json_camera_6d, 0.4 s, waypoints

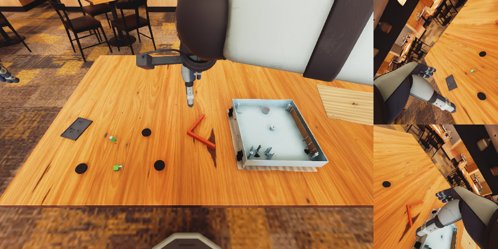R 8 -87 399, 0 64 76, 0 -76 64, 81, tips 13 -10 103, 18 89 104, 3 89 105, -11 90 102. L -396 -66 340, 0 64 77, 0 77 -64, 81, tips 13 10 103, 18 -89 104, 3 -89 105, -11 -90 102. Base. Head 0 50. Camera 574, 0 -64 -77
{"right": {"position": [0.008, -0.087, 0.399], "rotation": [-1.000, 0.001, 0.001, 0.000, -0.765, 0.644], "gripper": 0.081, "thumb": [0.013, -0.010, 0.103], "index": [0.018, 0.089, 0.104], "middle": [0.003, 0.089, 0.105], "ring": [-0.011, 0.090, 0.102]}, "left": {"position": [-0.396, -0.066, 0.340], "rotation": [1.000, 0.001, -0.003, -0.002, 0.766, -0.643], "gripper": 0.081, "thumb": [0.013, 0.010, 0.103], "index": [0.018, -0.089, 0.104], "middle": [0.003, -0.089, 0.105], "ring": [-0.011, -0.090, 0.102]}, "base": [0.000, 0.000, 0.000], "head": [-0.001, 0.872]}

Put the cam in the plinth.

{"right": {"position": [0.008, -0.087, 0.399], "rotation": [-1.000, 0.001, 0.001, 0.000, -0.765, 0.644], "gripper": 0.081, "thumb": [0.013, -0.010, 0.103], "index": [0.018, 0.089, 0.104], "middle": [0.003, 0.089, 0.105], "ring": [-0.011, 0.090, 0.102]}, "left": {"position": [-0.396, -0.066, 0.340], "rotation": [1.000, 0.001, -0.003, -0.002, 0.766, -0.643], "gripper": 0.067, "thumb": [0.013, 0.010, 0.103], "index": [0.014, -0.089, 0.104], "middle": [0.004, -0.042, 0.082], "ring": [-0.010, -0.046, 0.092]}, "base": [0.000, 0.000, 0.000], "head": [-0.001, 0.872]}
